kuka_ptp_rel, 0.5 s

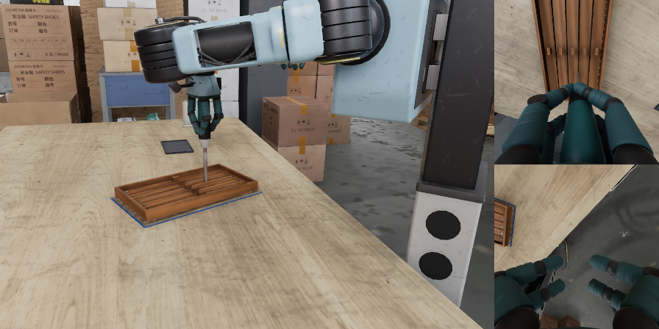R joints 77 79 -59 117 -84 107 -51, 395 -341 278, 0 0 -100, 1 -100 0, 30, tips 19 -23 109, 19 23 109, -19 23 109, -19 -23 109. L joints 80 22 -82 92 -98 94 48, 460 32 163, -3 -2 -100, 93 -37 -2, 0, tips 22 3 129, 19 -8 132, -19 1 128, -19 10 133. Torso joints 682. Base. Camera -132 851 411, 47 -82 -32, -86 -50 2

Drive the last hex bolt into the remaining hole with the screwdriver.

L: PTP_REL {A1 2.05, A2 -0.25, A3 1.59, A4 0.44, A5 2.02, A6 2.35, A7 0.72}
